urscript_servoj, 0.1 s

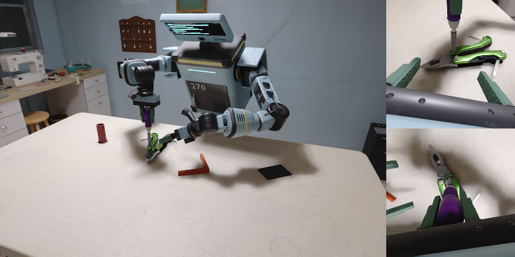R joints 120 17 -84 81 -91 95 -128, 559 -57 172, 0 0 -100, 21 -98 0, 34. L joints 86 40 -64 92 -70 49 -69, 557 64 108, 9 -87 -49, -97 3 -22, 110. Torso joints 374. Base. Camera 1366 670 601, -78 -47 -40, -52 86 0
servoj([2.0925, 0.2942, -1.4739, 1.4091, -1.5811, 1.6664, -2.2344]) # right
rq_move(176) # right
servoj([1.4969, 0.6946, -1.1156, 1.6069, -1.2176, 0.8636, -1.2129]) # left
rq_move(0) # left
set_torso([0.374])
set_base([0.000, 0.000, 0.0000])

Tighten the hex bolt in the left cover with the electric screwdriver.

servoj([2.0881, 0.2942, -1.4788, 1.4082, -1.5863, 1.6630, -2.2353]) # right
rq_move(255) # right
servoj([1.4982, 0.6937, -1.1160, 1.6054, -1.2177, 0.8646, -1.2124]) # left
set_base([0.000, 0.000, 0.0001])
